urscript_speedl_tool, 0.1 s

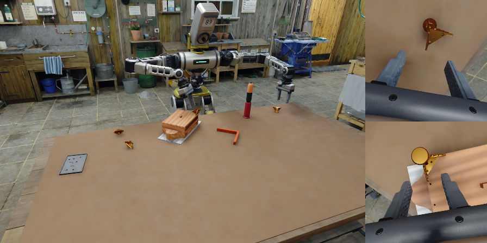R 52 520 1298, 36 91 -19, -43 -2 -90, 48. L 703 561 1498, 0 100 0, -48 0 88, 63. Base. Camera 1407, 0 44 90, 100 0 0

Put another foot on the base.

speedl(in_tool([0.024, 0.001, -0.067, -0.02, 0.03, 0.00]), a=5) # right
rq_move(125) # right
speedl(in_tool([0.000, 0.000, 0.000, 0.00, 0.00, 0.00]), a=5) # left
rq_move(108) # left
set_base([0.000, 0.000, 0.00])
